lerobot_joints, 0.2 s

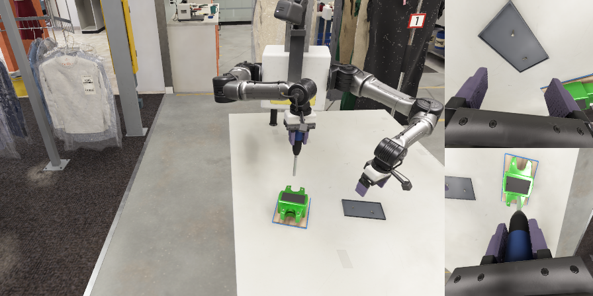R joints 99 8 -83 72 96 -100 50, 572 22 315, 0 0 -100, 27 -96 0, 31. L joints 79 50 -85 89 96 -89 80, 542 297 123, -17 -15 -97, 66 -75 0, 90. Torso joints 266. Base. Camera 1610 -19 878, -84 -18 -50, -20 98 -3
{"right_j1.pos": 99.1, "right_j2.pos": 7.9, "right_j3.pos": -83.4, "right_j4.pos": 72.2, "right_j5.pos": 96.3, "right_j6.pos": -100.1, "right_j7.pos": 49.8, "right_grip.pos": 33, "left_j1.pos": 79.0, "left_j2.pos": 50.4, "left_j3.pos": -85.2, "left_j4.pos": 89.5, "left_j5.pos": 96.1, "left_j6.pos": -88.5, "left_j7.pos": 79.7, "left_grip.pos": 95, "t1.pos": 266.3, "forward.pos": 0.0, "left.pos": 0.0, "turn_left.pos": 0.0}

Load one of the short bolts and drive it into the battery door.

{"right_j1.pos": 99.2, "right_j2.pos": 7.9, "right_j3.pos": -83.4, "right_j4.pos": 72.2, "right_j5.pos": 96.3, "right_j6.pos": -100.2, "right_j7.pos": 49.7, "right_grip.pos": 0, "left_j1.pos": 78.7, "left_j2.pos": 52.6, "left_j3.pos": -88.4, "left_j4.pos": 95.6, "left_j5.pos": 80.5, "left_j6.pos": -82.9, "left_j7.pos": 84.4, "left_grip.pos": 90, "t1.pos": 266.4, "forward.pos": 0.1, "left.pos": 0.0, "turn_left.pos": 0.0}
